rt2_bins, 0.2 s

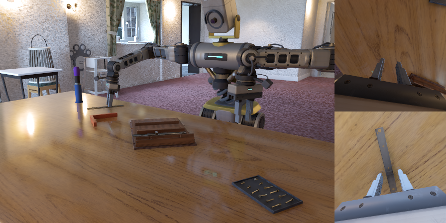R 274 -566 779, 15 -9 -98, -53 -85 0, 42. L 400 269 872, 0 0 -100, 86 -50 0, 32. Base. Camera 1312 636 1151, -77 -59 -26, -61 79 0

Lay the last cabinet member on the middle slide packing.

0 128 128 125 128 128 128 158 128 128 128 128 128 128 181 128 128 128
